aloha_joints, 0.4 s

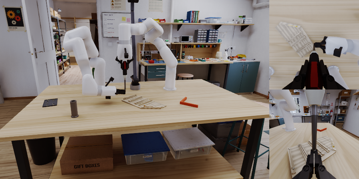R joints 127 -28 -142 148 67 72 -165, 365 -164 856, 0 99 -11, 100 0 0, 2. L joints -71 -37 105 84 35 86 35, 367 -142 1048, 0 0 -100, 0 -100 0, 28. Camera 1562 -283 1245, -94 17 -30, 17 98 0
[-1.241, -0.639, 1.841, 1.461, 0.613, 1.499, 0.615, 0.32, 2.224, -0.491, -2.485, 2.578, 1.166, 1.250, -2.879, 0.02]

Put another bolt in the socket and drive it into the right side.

[-1.249, -0.647, 1.848, 1.447, 0.614, 1.507, 0.620, 0.00, 2.222, -0.488, -2.483, 2.578, 1.166, 1.253, -2.878, 0.01]
